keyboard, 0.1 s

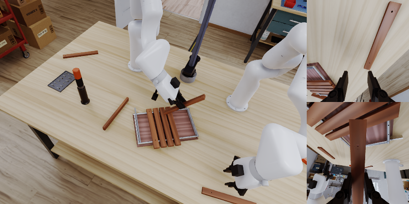R 179 706 574, 68 67 -30, 30 12 95, 25. L 359 763 256, -22 97 14, -6 13 -99, 43. Camera 887, 6 78 62, 100 -8 0

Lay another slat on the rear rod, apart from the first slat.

R> d1 f5 k3 q5 j4 x25 L> d6 f5 s13 k2 e4 l3
